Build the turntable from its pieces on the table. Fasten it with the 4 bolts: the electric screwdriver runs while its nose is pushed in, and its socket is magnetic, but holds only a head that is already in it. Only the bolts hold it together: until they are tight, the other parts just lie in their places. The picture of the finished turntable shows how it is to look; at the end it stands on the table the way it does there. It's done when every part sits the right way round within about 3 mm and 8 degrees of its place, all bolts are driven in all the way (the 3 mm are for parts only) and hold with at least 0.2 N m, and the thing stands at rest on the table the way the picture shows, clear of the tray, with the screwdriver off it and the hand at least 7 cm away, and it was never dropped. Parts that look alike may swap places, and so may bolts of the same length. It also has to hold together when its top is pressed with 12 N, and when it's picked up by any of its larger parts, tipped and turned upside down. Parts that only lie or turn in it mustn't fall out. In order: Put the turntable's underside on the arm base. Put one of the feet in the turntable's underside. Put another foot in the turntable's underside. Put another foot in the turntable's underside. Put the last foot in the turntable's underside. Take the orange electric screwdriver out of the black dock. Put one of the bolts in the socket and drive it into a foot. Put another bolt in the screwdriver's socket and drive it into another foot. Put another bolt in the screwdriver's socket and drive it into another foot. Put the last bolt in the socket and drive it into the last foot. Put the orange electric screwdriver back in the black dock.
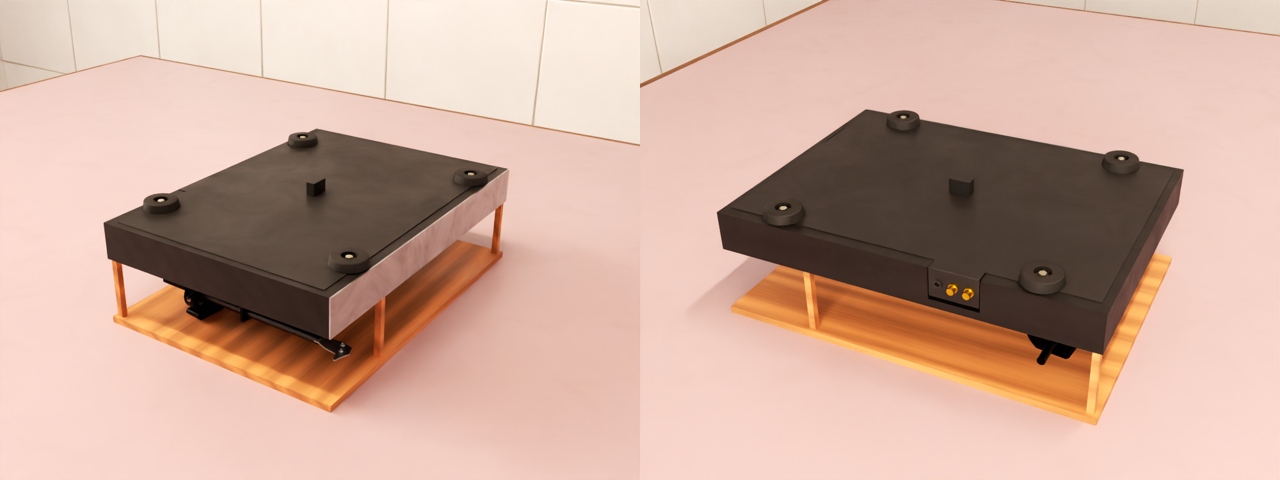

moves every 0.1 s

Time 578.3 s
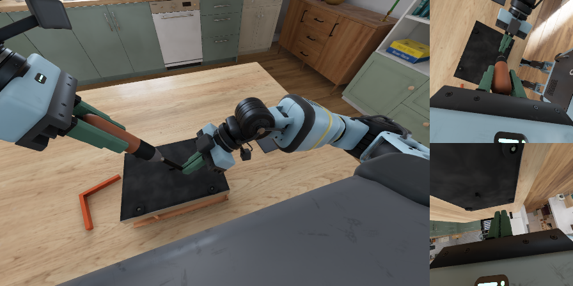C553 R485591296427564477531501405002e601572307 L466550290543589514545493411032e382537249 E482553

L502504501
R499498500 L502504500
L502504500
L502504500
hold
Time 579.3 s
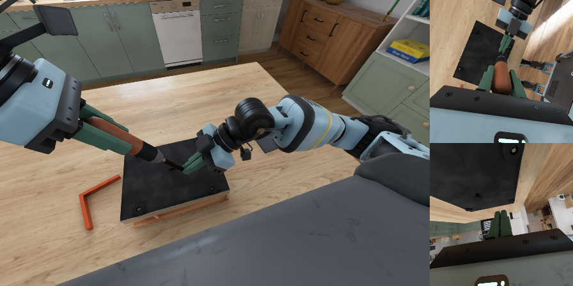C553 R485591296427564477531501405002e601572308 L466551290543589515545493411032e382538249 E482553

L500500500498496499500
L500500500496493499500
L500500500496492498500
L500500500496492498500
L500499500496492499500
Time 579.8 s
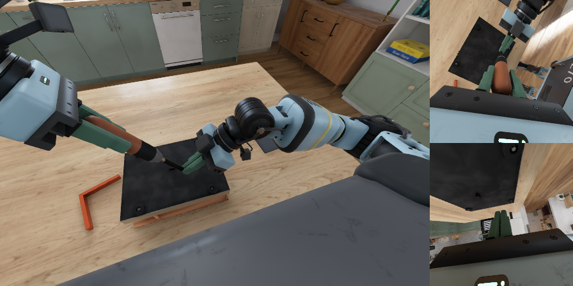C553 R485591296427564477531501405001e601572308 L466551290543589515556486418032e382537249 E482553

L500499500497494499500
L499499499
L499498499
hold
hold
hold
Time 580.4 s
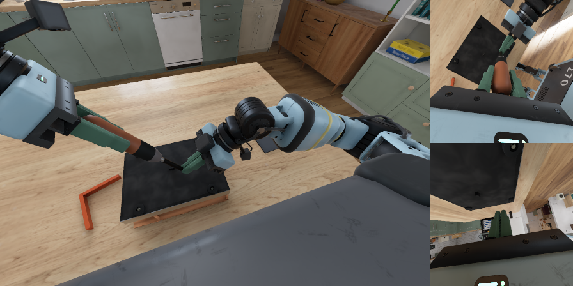C553 R485590296426563477531501405001e601572308 L466550290543589515559485421032e382537249 E482553

hold
hold
L500499500499500500500
hold
hold
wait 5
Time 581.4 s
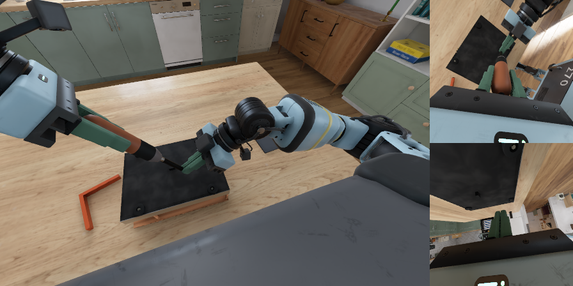C553 R485590296426563477531501405001e601572307 L466550290543589514559484421032e382537249 E482553

hold
hold
hold
hold
hold
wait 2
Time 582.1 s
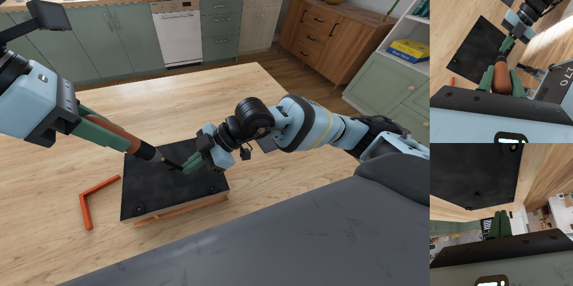C553 R485590296426563477531501405001e601572307 L466550290543589514559484421032e382537249 E482553

hold
hold
hold
hold
hold
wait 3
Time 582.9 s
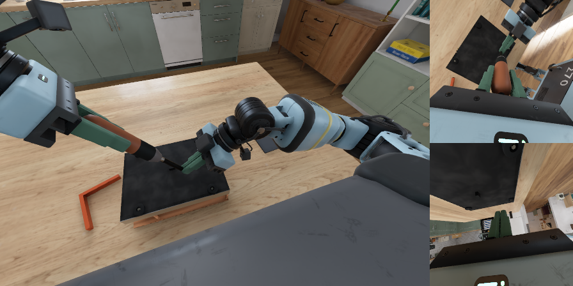C553 R485590296426563477531501405001e601572307 L466550290543589514559484421032e382537249 E482553

R500501500500500500514
hold
hold
hold
hold
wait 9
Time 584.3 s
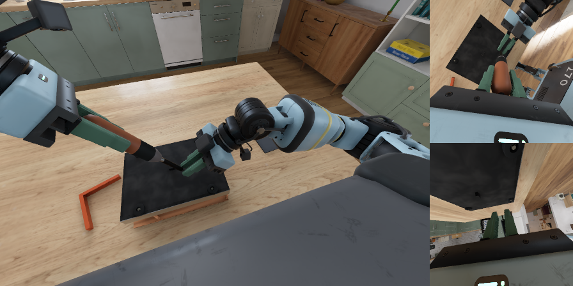C553 R485591296426563477531501405015e601572307 L466550290543589514559484421032e382537249 E482553

hold
hold
hold
hold
hold
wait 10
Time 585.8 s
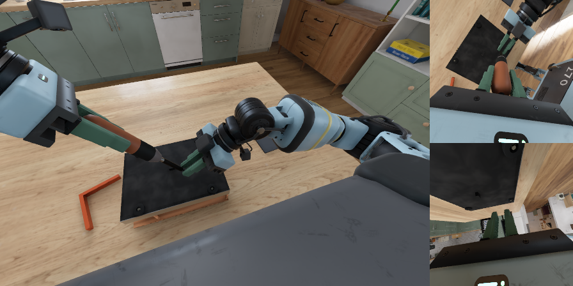C553 R485591296426563477531501405015e601572307 L466550290543589514559484421032e382537249 E482553

hold
hold
hold
hold
hold
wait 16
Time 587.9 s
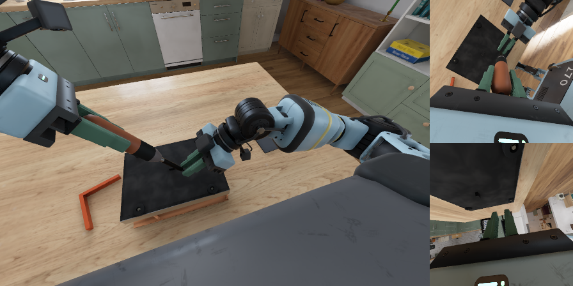C553 R485591296426563477531501405015e601572307 L466550290543589514559484421032e382537249 E482553

hold
hold
hold
hold
hold
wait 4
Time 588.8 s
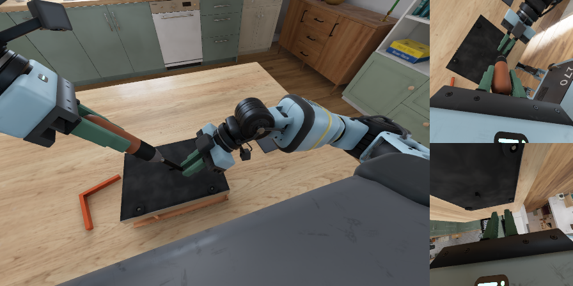C553 R485591296426563477531501405015e601572307 L466550290543589514559484421032e382537249 E482553

R504497502 L497494499
R509493504500500500531 L495489499
R520490508501500497500 L500490510500501503500
R531489512502500494500 L509497524499503507500
R542494516503500490500 L517504536499504510500
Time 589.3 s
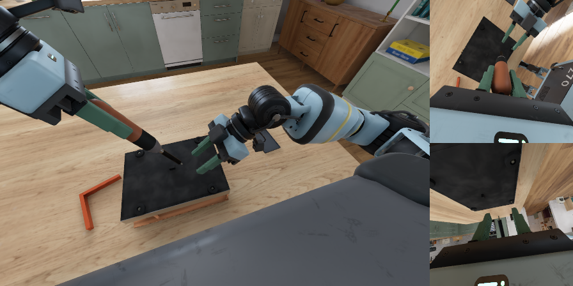C553 R495587301430568478531501405046e607568306 L467548296537592512558487419032e386534254 E482553

R549499518504500486500 L522508542499504512500
R551502518505500484500 L524510544498505512500
R551502518506500483500e523476491 L525511545498505512500
R552503519506500482500 L524512545498505512500
R553503520505500483500 L524512544498505511500
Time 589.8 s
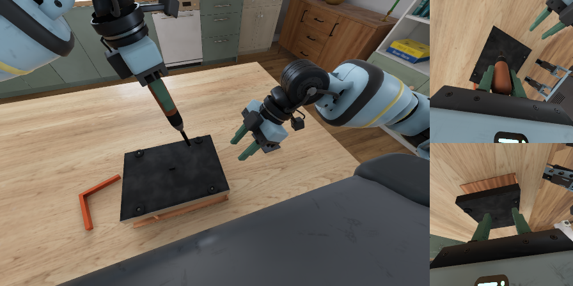C553 R523587310454588486531501405046e621555301 L480554320515599505552496415032e411527272 E482553

R552502520505500484500 L523510542498504511500
R550501519505500484500 L521509540498504511500
R549500519505500484500 L517510531499504508500
R549501520505499483500 L510514519500503505500
R549501520505500483500 L504512509
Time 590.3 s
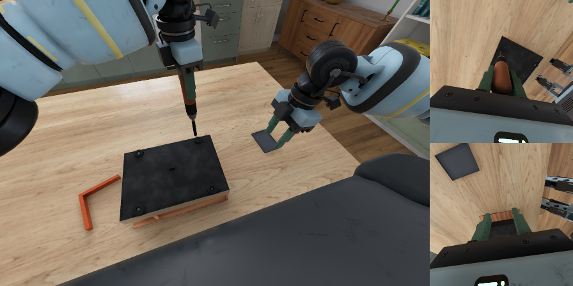C553 R550588321481598494531501405046e629549294 L488560336501600501546501411032e436524280 E482553

R549501518506500483500 L501506502500500501500
R544500516505500486500 L500500500
R535499513504500489500e507492493
R521499508502500493500 L500499500
R508499503501500496500
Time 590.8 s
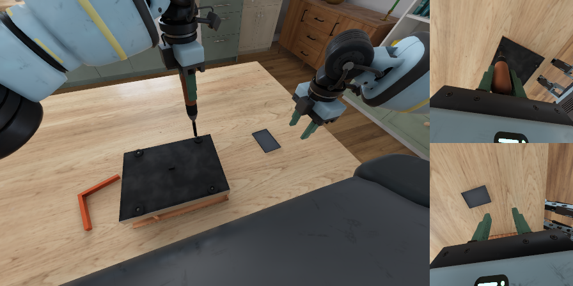C553 R568586327501600501531500405046e634544289 L489560336500600501547501412032e437524280 E482553

hold
hold
R500501500
hold
hold
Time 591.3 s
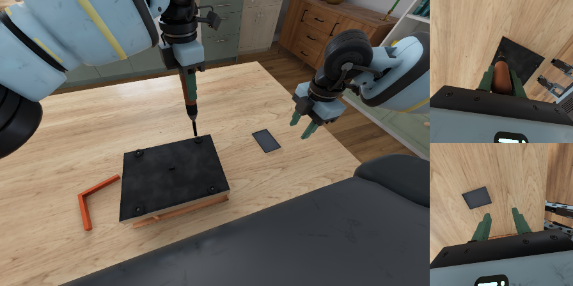C553 R568587327502600501531501405046e634544289 L488560336500600501547501412032e438524280 E482553

hold
hold
hold
hold
hold
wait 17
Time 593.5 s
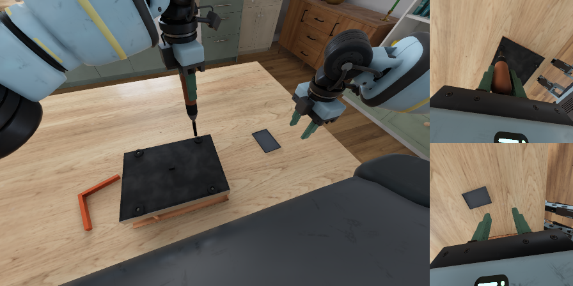C553 R568587327502600501531501405046e634544289 L489560336500600501547501412032e437524280 E482553

hold
hold
L502505501
L505511502
L505511501
hold
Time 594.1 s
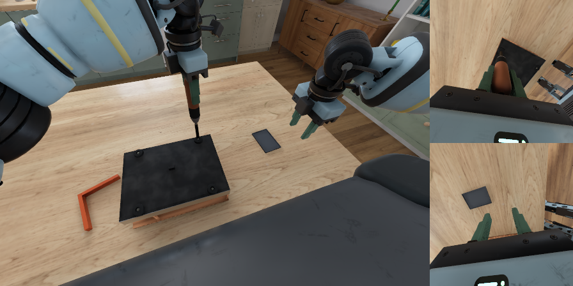C553 R568587327502600501531500405046e634544289 L490564336500600501547501412032e438526280 E482553

L500500500
L500499501
hold
L500500500
hold
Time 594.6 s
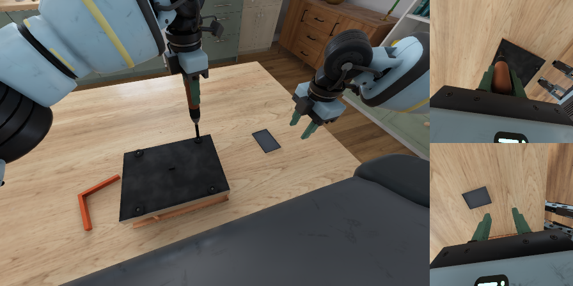C553 R568587327502600501531501405046e634544289 L490564336500600501547501412032e439526280 E482553

hold
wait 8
L501500499
hold
L500501500
hold
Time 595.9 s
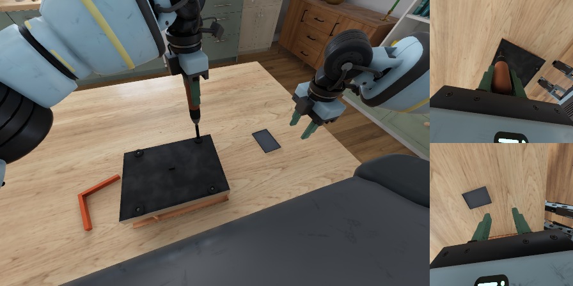C553 R568587327502600501531501405046e634544289 L490565336500600501547501412032e439526280 E482553

L500499500
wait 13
L500498500
hold
L499499500
L499500500
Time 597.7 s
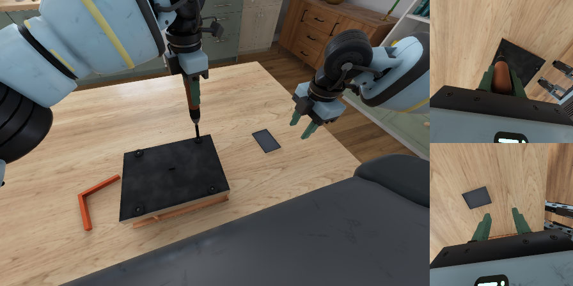C553 R568587327502600501531501405046e634544289 L490565336500600501547501412032e439526280 E482553

hold
L500500500
L500501500
hold
L500500500
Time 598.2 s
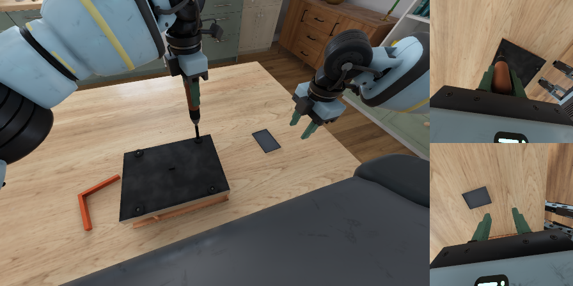C553 R568587327502600501531501405046e634544289 L490565336500600501547501412032e438527280 E482553

L500500500
L500501500
L500501500
hold
L500500500
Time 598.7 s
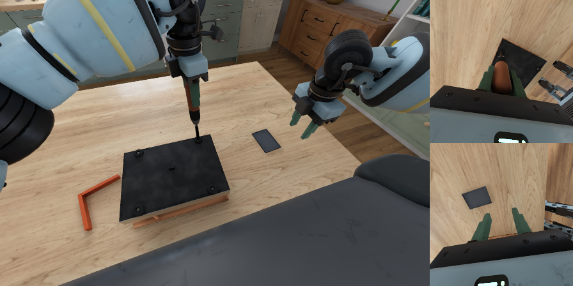C553 R568587327502600501531501405046e634544289 L490566337500600501547501412032e438527281 E482553

L500501500
L500501499
L500499500
L500499500
hold
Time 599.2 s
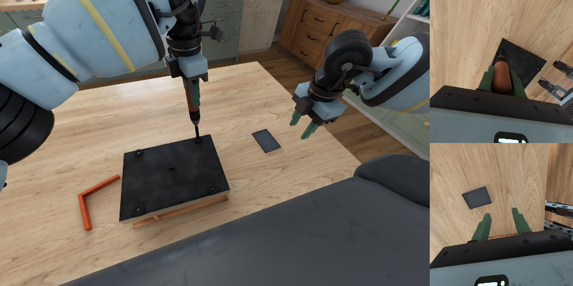C553 R568587327502600501531501405046e634544289 L490566337500600501547501412032e438527280 E482553

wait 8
L500500500
L500503500
L500505500
L500505500
L500504500
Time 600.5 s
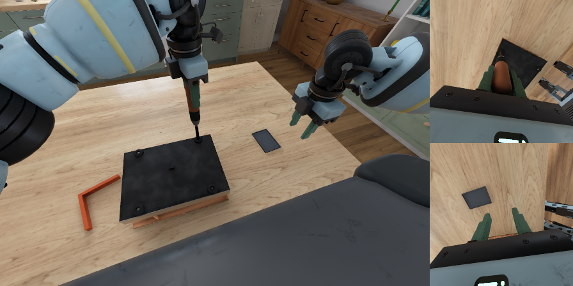C553 R568587327502600501531501405046e634544290 L490567337500600501547501412032e438528281 E482553

L500505500
hold
hold
hold
L500505500
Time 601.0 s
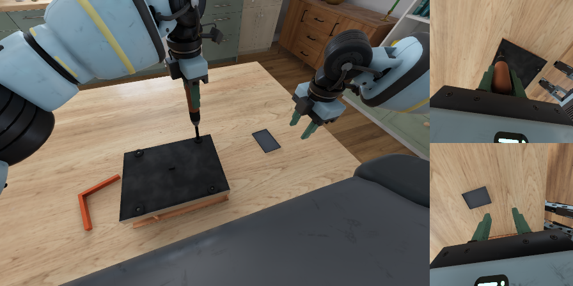C553 R568587327502600501531501405046e634544290 L490567337500600501547501412032e438528281 E482553

hold
hold
L500505500
hold
hold
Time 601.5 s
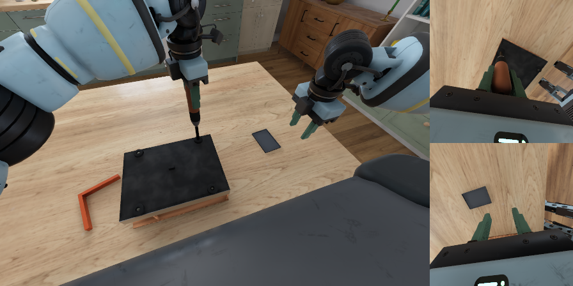C553 R568587327502600501531501405046e634544290 L490568337500600502547501412032e438528281 E482553

L500505501
hold
L500505500
hold
L500505500
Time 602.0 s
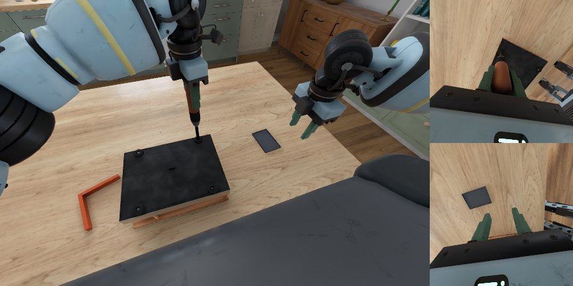C553 R568587327502600501531501405046e634544290 L490568337500600501547501412032e438528281 E482553

hold
hold
L500505500
hold
L500506500
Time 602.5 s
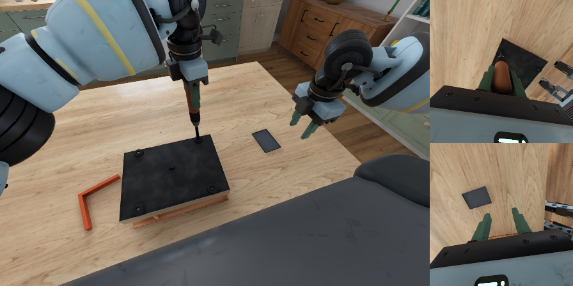C553 R568587327502600501531501405046e634544290 L490568337500600502547501412032e438528281 E482553

hold
hold
hold
hold
hold
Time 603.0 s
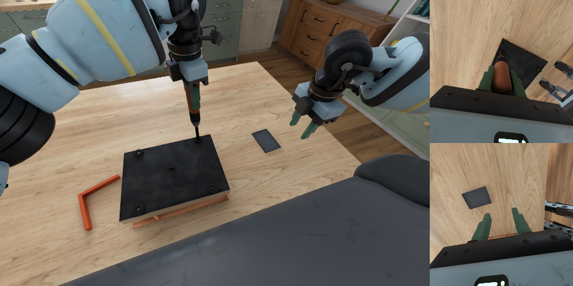C553 R568587327502600501531501405046e634544290 L490568337500600502547501412032e438528281 E482553

hold
hold
L500506500
hold
hold
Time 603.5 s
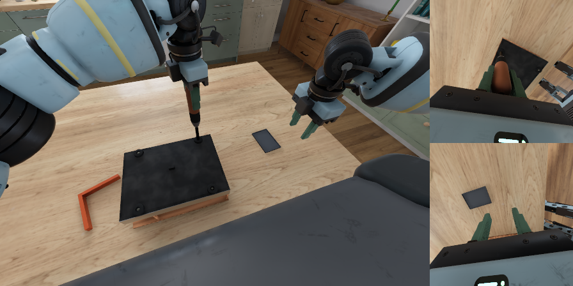C553 R568587327502600501531501405046e634544290 L490569337500600502547501412032e438529281 E482553

hold
hold
hold
L501505500
hold
